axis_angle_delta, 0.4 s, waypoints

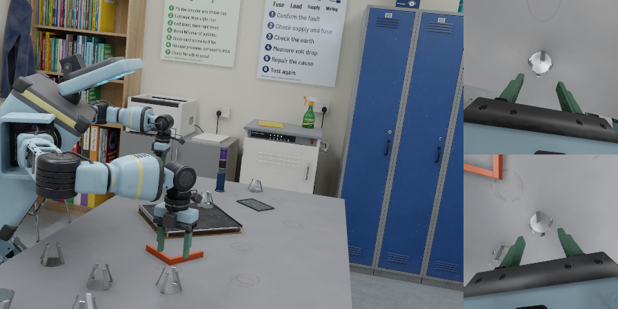R 474 -460 111, 1 0 -100, 85 -53 1, 66. L 479 474 110, -1 0 -100, -31 -95 0, 66. Base. Camera 343 -1749 649, 20 96 -20, 98 -18 11

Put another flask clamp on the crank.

right position: -0.3 -0.3 -4.9
left position: 0.0 0.0 0.0
base: 0.0 0.0 0.0
